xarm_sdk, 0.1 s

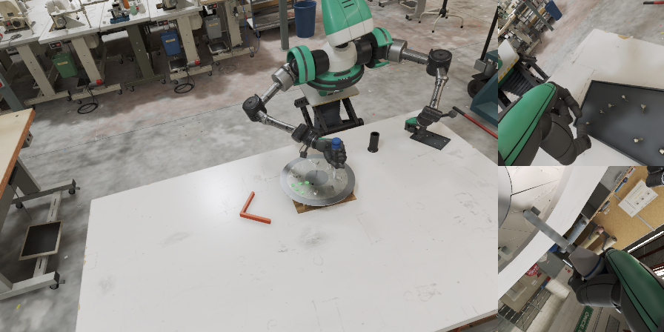R 690 -283 174, 99 -10 -9, 8 99 -14, 0, tips 35 64 102, 20 37 69, 6 35 69, -9 31 65, -21 30 63. L 482 210 13, 0 0 -100, 97 -25 0, 2, tips 17 -34 106, 18 -60 108, 7 -44 74, -10 -40 66, -21 -39 60. Base. Camera 1561 -770 1064, -75 12 -66, 26 96 -13
right.set_servo_cartesian([689.7, -283.4, 173.6, -123.4, 80.6, -128.6])
right.set_gripper_position(0)
right.move_thumb(35.2, 64.0, 102.5)
right.move_index(19.6, 37.0, 68.9)
right.move_middle(5.7, 35.3, 69.0)
right.move_ring(-8.9, 31.4, 64.9)
right.move_little(-21.2, 29.9, 62.7)
left.set_servo_cartesian([482.4, 209.7, 13.1, -179.9, 0.0, 75.6])
left.set_gripper_position(20)
left.move_thumb(17.2, -34.5, 106.2)
left.move_index(18.2, -59.8, 107.9)
left.move_middle(6.5, -43.7, 74.0)
left.move_ring(-10.1, -39.9, 66.2)
left.move_little(-21.3, -38.9, 59.9)
base.move(0.0, 0.0, 0.0)

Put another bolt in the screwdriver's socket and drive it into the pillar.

right.set_servo_cartesian([689.7, -282.7, 170.9, -119.3, 80.8, -124.5])
right.move_thumb(34.2, 65.9, 101.7)
right.move_index(20.0, 44.0, 56.9)
right.move_middle(6.4, 43.3, 58.0)
right.move_ring(-9.3, 40.4, 52.9)
right.move_little(-21.4, 38.7, 47.3)
left.set_servo_cartesian([483.2, 209.4, 13.0, -179.8, 0.0, 75.6])
left.move_thumb(17.0, -34.4, 105.9)
left.move_index(18.1, -59.5, 107.2)
left.move_middle(6.5, -43.8, 74.2)
left.move_ring(-10.1, -39.9, 66.3)
left.move_little(-21.2, -38.9, 60.0)
